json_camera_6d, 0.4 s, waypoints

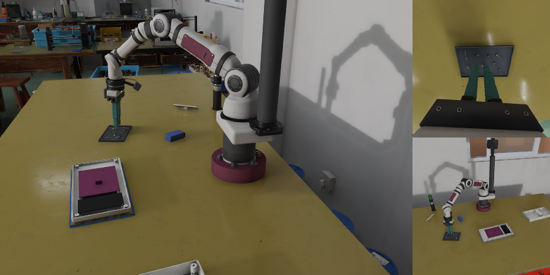R -346 -58 1349, -8 91 41, -13 40 -91, 12. Camera 1303, 0 -91 -41
{"arm": {"position": [-0.346, -0.058, 1.349], "rotation": [0.989, 0.123, -0.086, -0.129, 0.401, -0.907], "gripper": 0.012}}

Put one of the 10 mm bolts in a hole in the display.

{"arm": {"position": [-0.351, -0.053, 1.352], "rotation": [0.871, -0.109, 0.479, 0.485, 0.357, -0.799], "gripper": 0.012}}
